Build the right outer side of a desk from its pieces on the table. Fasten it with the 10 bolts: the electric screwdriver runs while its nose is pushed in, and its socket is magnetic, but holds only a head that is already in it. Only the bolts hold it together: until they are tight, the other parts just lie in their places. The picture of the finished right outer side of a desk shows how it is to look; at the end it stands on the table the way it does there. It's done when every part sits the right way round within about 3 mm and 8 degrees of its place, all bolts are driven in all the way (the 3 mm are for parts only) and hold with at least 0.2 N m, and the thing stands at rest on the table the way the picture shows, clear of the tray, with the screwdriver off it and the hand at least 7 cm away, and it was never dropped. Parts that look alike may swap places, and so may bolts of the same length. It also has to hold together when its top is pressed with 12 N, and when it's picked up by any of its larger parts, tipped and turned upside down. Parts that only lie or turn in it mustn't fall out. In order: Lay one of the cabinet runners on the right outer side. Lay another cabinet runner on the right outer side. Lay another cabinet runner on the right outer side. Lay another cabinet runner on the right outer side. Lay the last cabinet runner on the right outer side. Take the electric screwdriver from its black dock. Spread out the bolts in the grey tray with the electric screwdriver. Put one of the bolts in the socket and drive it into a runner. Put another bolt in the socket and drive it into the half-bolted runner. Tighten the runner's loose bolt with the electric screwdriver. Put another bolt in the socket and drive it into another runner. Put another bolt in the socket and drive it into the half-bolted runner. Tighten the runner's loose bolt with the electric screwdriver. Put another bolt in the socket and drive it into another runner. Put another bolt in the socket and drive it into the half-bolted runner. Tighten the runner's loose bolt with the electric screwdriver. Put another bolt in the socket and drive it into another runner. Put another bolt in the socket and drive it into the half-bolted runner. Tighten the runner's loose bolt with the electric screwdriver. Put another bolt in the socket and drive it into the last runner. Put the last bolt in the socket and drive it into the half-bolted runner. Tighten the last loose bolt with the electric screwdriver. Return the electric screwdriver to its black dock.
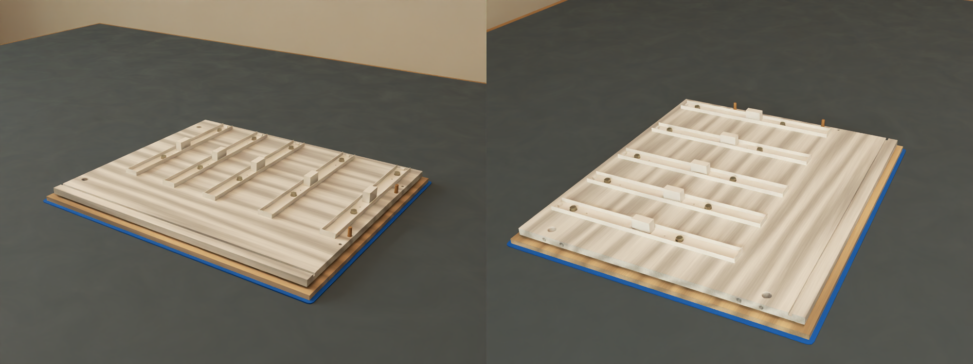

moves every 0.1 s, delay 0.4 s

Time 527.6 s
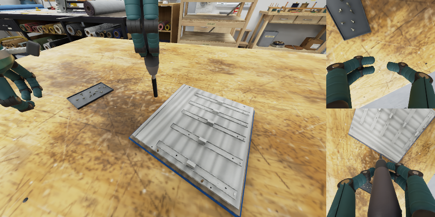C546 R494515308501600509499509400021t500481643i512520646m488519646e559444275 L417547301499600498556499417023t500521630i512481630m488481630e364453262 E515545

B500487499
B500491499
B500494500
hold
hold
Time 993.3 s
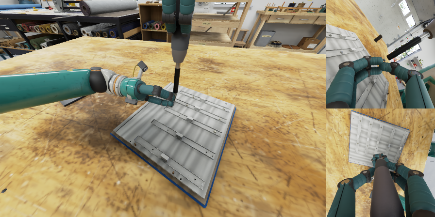C545 R506507306497600497472496404021t500481643i512521646m488518646e573440272 L507546305595506470485423438000t500506628i512496630m488496630e402523270 E515545

hold
hold
hold
hold
hold
hold
hold
hold
hold
hold
hold
hold
hold
hold
hold
hold
hold
hold
hold
hold
hold
Rm500485494
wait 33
R500500501
R500501502
R499502502
R500502501
R500501500
R500500500
R500500500
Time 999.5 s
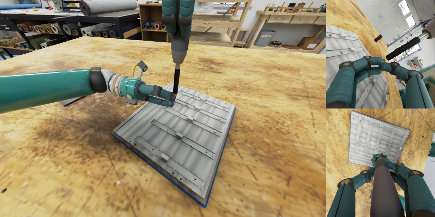C545 R506507307497600496472496404021t500481643i512521646m488518646e573440272 L507546305595506470485423438000t500506628i512496630m488496630e402523270 E515545

hold
hold
R500499499
hold
R501499500
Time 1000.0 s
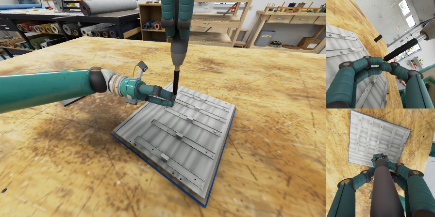C545 R506508307497600496472496404021t500481643i512521646m488518646e572441272 L507546305595506470485423438000t500506628i512496630m488496630e402523270 E515545

hold
hold
R499499500
hold
R498500500
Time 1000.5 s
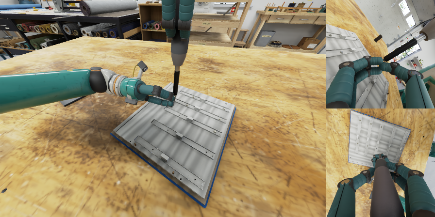C545 R506508307497600497472496404021t500481643i512521646m488518646e573441272 L507546305595506470485423438000t500506628i512496630m488496630e402523270 E515545

hold
R499500499
R500500499
R501500500
hold
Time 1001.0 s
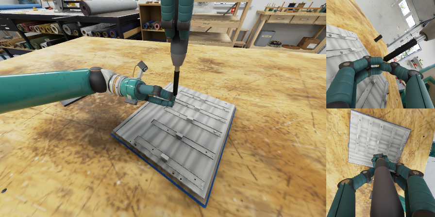C545 R506509307497600496472496404021t500481643i512521646m488518646e572441272 L507546305595506470485423438000t500506628i512496630m488496630e402523270 E515545

hold
R500500501
L500499500
R500499500
R500497499
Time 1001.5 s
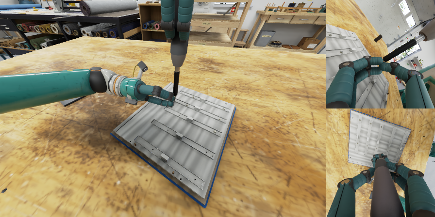C545 R506509307497600497472496404021t500481643i512521646m488518646e572441272 L507546304595506470485423438000t500506628i512496630m488496630e402523270 E515545

R500495499
R500493499
R500491499
R500493500
hold
